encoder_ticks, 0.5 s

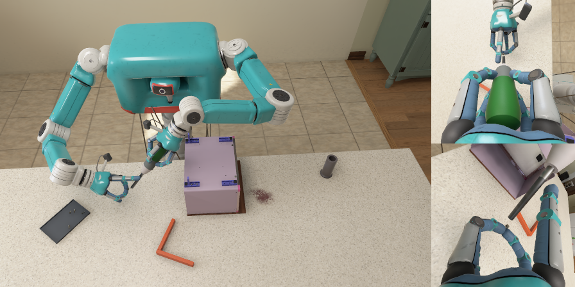R joints 42 38 -22 90 96 -79 36, 500 -133 112, -1 81 -58, 100 1 0, 0, tips 0 -5 111, 83 0 119, 0 6 111, -75 0 122. L joints 85 41 -58 105 -95 63 -50, 468 -25 240, 21 -61 -76, -71 -63 31, 28, tips 0 23 122, 21 0 123, 0 -18 122, -21 0 122. Torso joints 365. Base. Camera 1139 148 1088, -65 2 -76, 5 100 -1
2530,2477,1795,3076,3138,1149,2454,0,0,-5,111,83,0,119,0,6,111,-75,0,122,3014,2511,1387,3242,968,2765,1478,28,0,23,122,21,0,123,0,-18,122,-21,0,122,365,0,0,2048

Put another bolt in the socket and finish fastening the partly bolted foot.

2511,2471,1796,3113,3105,1194,2477,0,0,0,107,85,0,118,0,-4,104,-75,0,122,3014,2512,1388,3243,969,2765,1479,14,0,0,109,-19,-4,93,-1,20,92,18,-4,92,365,0,0,2048
